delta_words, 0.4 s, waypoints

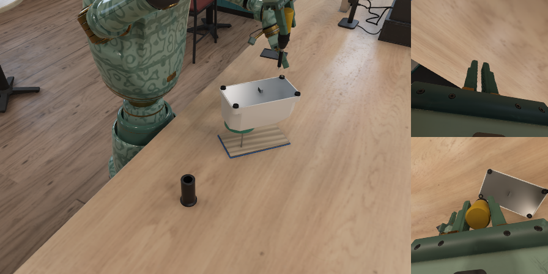R 229 404 916, 33 94 -5, -62 18 -77, 32. L 308 663 1166, 43 83 -35, 20 29 94, 9. Base. Camera 786, 1 66 75, 100 -1 0

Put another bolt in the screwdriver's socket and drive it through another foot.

R left 62 up 10 near 59 tipnear 5 cw 2 tipleft 2 close 10 L right 18 down 29 away 86 tipnear 7 ccw 33 tipleft 19 open 1 B500500500
